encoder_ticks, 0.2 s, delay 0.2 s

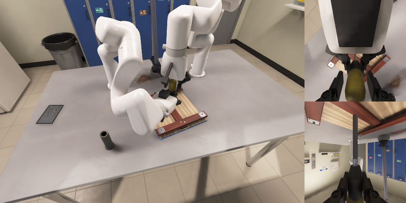R joints 32 47 -33 79 69 126 38, 479 -48 215, -74 62 -26, -64 -77 0, 29. L joints 14 18 33 91 -10 75 9, 471 -41 267, 0 0 -100, -64 -77 0, 52. Camera 940 -231 658, -69 14 -71, 22 98 -2
2408,2579,1670,2948,2828,3477,2478,29,2205,2252,2428,3081,1937,2898,2148,52

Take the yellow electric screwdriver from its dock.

2408,2579,1670,2948,2828,3478,2479,0,2205,2253,2428,3083,1937,2896,2149,0
